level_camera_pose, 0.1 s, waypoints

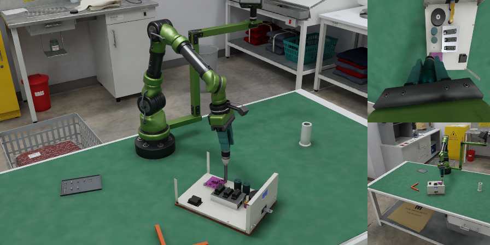R 119 726 1233, 17 98 -7, -45 1 -89, 31. Camera 905, -2 46 89, 100 4 0
R530681558517598493455501411031

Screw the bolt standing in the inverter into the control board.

R530683558517598493455501411000
